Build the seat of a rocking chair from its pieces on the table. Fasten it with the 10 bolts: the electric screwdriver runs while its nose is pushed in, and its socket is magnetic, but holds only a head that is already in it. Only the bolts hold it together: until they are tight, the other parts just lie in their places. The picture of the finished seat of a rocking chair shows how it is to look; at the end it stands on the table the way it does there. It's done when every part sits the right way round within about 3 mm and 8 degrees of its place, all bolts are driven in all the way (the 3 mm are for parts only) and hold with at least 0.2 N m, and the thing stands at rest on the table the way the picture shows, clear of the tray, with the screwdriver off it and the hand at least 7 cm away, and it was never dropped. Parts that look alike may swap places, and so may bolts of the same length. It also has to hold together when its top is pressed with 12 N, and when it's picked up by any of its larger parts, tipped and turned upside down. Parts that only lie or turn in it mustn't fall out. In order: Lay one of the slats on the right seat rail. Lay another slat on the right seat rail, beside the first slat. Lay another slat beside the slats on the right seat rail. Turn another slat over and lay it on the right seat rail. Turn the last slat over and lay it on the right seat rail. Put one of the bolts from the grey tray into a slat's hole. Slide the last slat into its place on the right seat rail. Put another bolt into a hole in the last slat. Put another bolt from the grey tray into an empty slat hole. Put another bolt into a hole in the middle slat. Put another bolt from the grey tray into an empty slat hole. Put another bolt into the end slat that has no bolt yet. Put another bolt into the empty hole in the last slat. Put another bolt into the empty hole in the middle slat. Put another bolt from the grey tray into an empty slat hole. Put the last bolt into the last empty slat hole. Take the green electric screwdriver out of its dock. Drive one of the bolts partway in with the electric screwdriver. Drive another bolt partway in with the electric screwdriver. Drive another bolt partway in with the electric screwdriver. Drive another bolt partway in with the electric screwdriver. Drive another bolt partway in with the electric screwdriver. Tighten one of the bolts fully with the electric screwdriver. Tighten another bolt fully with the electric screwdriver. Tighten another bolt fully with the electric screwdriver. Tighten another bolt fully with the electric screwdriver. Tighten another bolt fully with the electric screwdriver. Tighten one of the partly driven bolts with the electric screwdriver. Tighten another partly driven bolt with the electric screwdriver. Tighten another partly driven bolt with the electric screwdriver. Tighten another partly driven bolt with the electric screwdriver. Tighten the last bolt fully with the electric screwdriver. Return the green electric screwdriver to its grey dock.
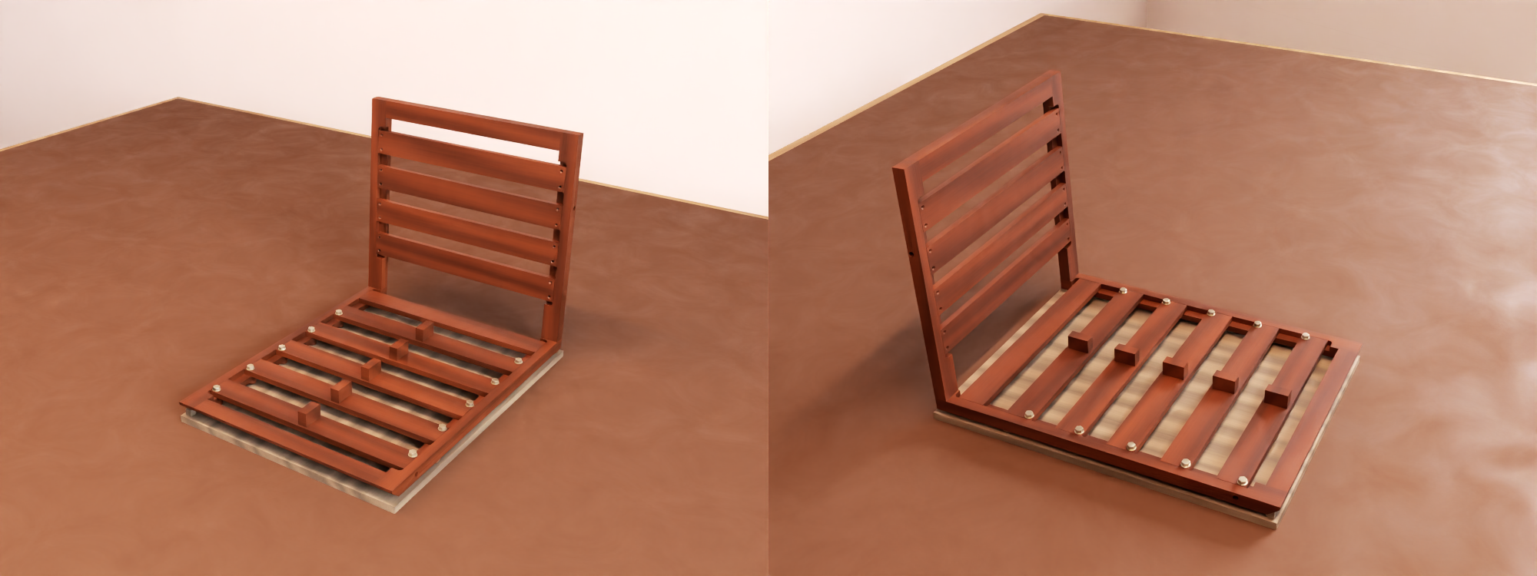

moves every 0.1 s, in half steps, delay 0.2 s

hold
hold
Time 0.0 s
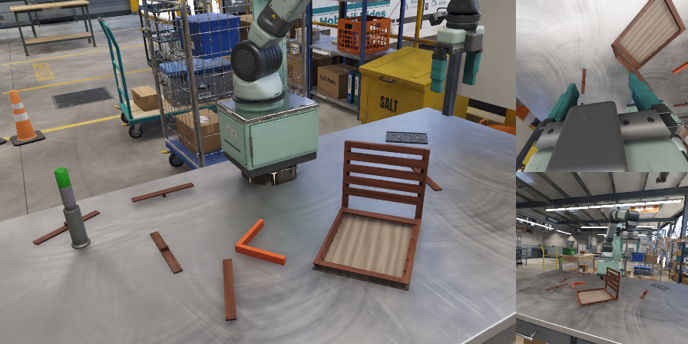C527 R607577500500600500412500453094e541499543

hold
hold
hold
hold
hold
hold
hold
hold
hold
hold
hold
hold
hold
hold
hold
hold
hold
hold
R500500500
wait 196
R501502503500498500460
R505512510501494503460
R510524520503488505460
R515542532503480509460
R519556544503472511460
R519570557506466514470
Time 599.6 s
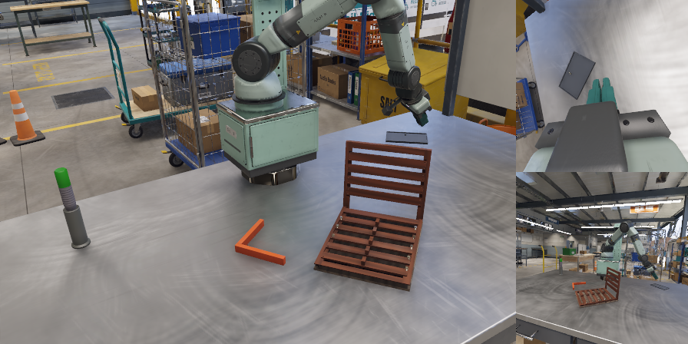C527 R630635597546580538534524409006e566518553

R459462411498538520500
R453460411498542520500
R452462413498542518500
R450464414500544519500
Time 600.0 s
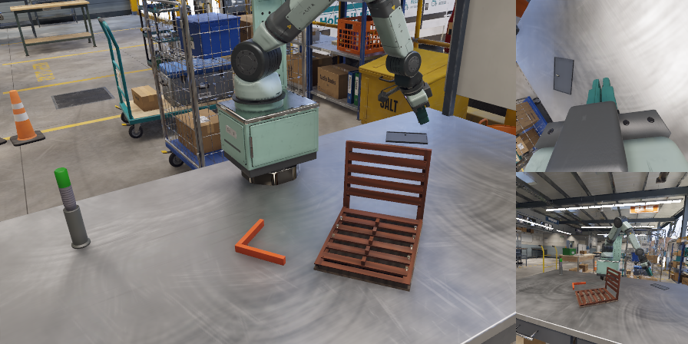C527 R622626577542588524502526403006e554508546

R445464417500546519500
R440462420500546519500e440466491
R438464419500548519500
R435466420500550519500
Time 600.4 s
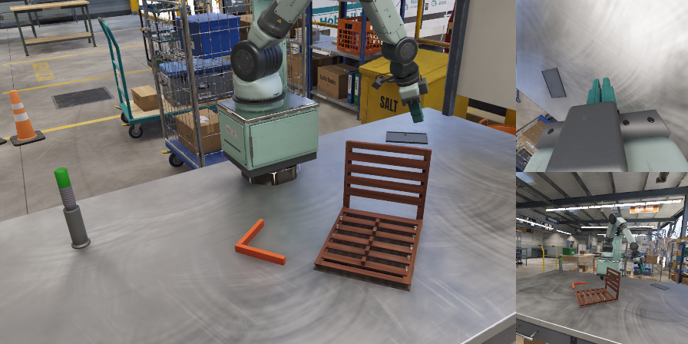C527 R610618558535593510466523409006e541499543

R430468423501550517500
R424468423501554517500
R423468427501556517500
R423472433501556515500
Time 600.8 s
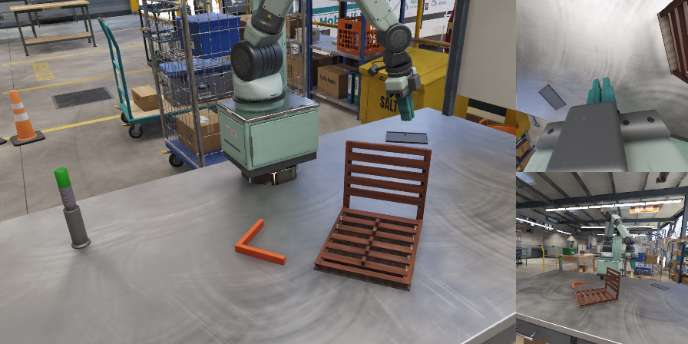C527 R596610541524597500433516428006e528492544

R418476436502560513500
R417482437504562514500
R412486436505566512500
R410492439503570509500
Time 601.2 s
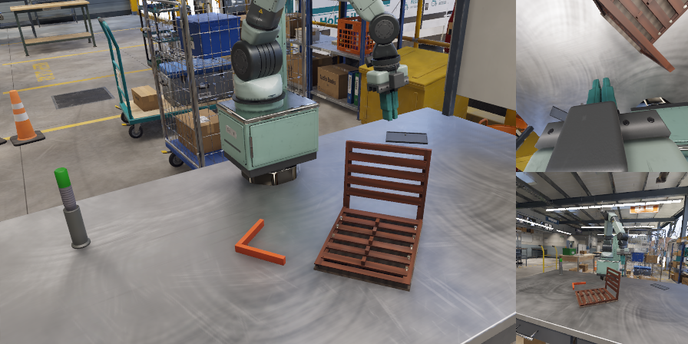C527 R579604526511599494407508464006e519486548

R413498444501570509500
R417504446502572507500
R424514450501570503500
R429526452503570499500e488508471
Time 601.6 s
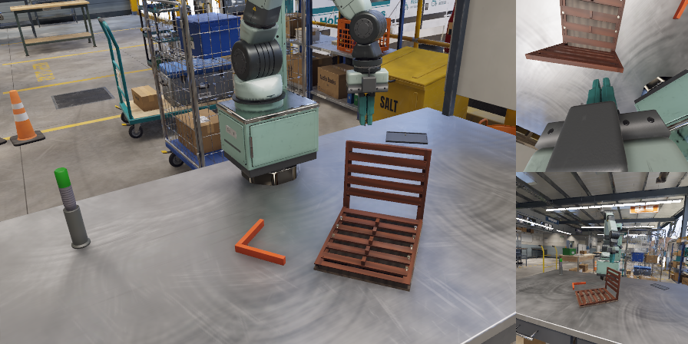C527 R559602512500600494401501516006e514485550

R438534452501570496500
R443542450500570494500
R449554450501572492500
R458562447502570488500
